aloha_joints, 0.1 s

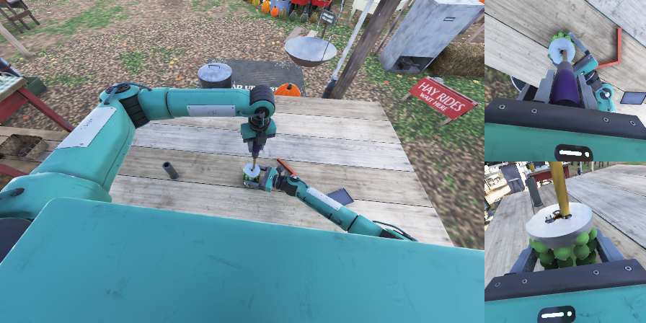R joints 20 31 -62 86 -41 26 -112, 496 13 70, 27 95 -17, 96 -27 0, 83. L joints 77 20 -87 105 -103 92 -74, 502 1 283, 1 0 -100, 35 -94 0, 34. Torso joints 770. Base. Camera 124 7 786, 52 7 -85, 12 -99 0
[1.347, 0.349, -1.517, 1.838, -1.791, 1.603, -1.299, 0.31, 0.356, 0.533, -1.081, 1.493, -0.709, 0.450, -1.951, 0.75, 0.770, 0.000, 0.000, 0.000]

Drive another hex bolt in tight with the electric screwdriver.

[1.342, 0.350, -1.519, 1.835, -1.792, 1.598, -1.303, 0.22, 0.355, 0.532, -1.082, 1.495, -0.709, 0.452, -1.952, 0.66, 0.770, 0.000, 0.000, 0.000]
